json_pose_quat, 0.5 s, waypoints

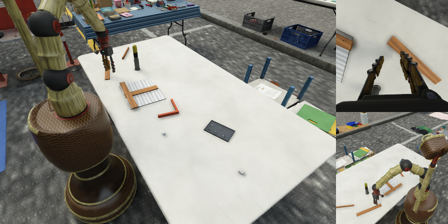R 374 414 68, 0 -1 -100, -41 91 -1, 53. Base. Camera 72 -932 814, 38 63 -68, 85 -52 -1
{"arm": {"position": [0.374, 0.414, 0.068], "rotation": [0.001, -0.211, 0.978, -0.005], "gripper": 0.053}, "base": [0.000, 0.000, 0.000]}

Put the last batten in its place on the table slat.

{"arm": {"position": [0.373, 0.506, 0.066], "rotation": [-0.001, -0.505, 0.863, 0.001]}}
